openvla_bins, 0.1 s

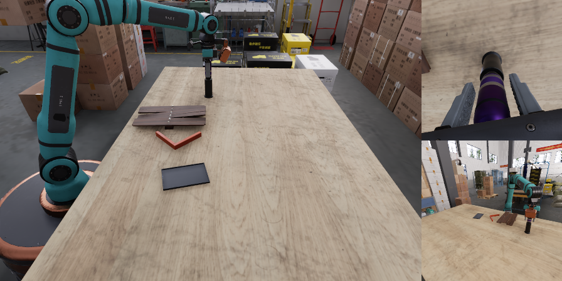R -14 -337 1243, 1 81 58, 0 -58 81, 50. Base. Camera 572, -1 -82 -58

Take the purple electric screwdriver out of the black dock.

128 128 128 128 128 128 117 128 128 128
